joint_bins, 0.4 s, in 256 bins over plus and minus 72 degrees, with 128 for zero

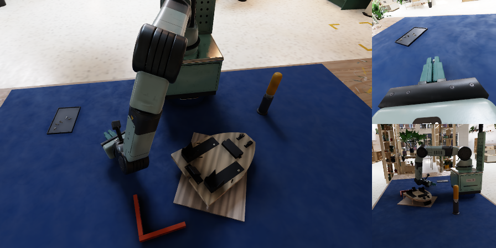R joints 12 79 -17 93 -38 64 -19, 235 -336 29, -79 -49 -37, -52 85 -1, 6. Camera 740 -129 633, -65 12 -75, 16 99 2

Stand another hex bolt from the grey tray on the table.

128 129 128 127 128 128 128 1
